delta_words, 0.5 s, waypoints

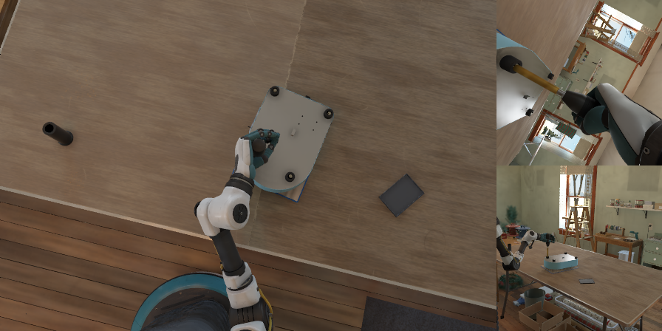R 64 1017 262, 83 26 50, -52 2 85, 0, tips 15 44 122, 21 49 124, 4 46 123, -13 47 121, -28 49 109. Base. Camera 1259, 0 98 19, 100 0 0

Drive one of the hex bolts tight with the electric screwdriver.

R left 8 up 6 away 3 tipnear 1 tipright 1t509517493i498476487m501497498r500501500l501499500 B500500500
